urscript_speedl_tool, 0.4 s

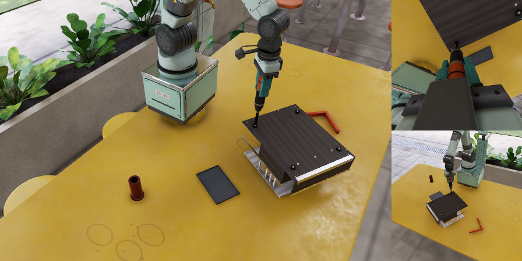R 220 606 852, 0 100 0, 17 0 -99, 34. Camera 911, 0 68 73, 100 0 0

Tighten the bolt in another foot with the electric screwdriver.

speedl(in_tool([0.000, 0.000, 0.000, 0.00, 0.00, 0.00]), a=5)
rq_move(255)
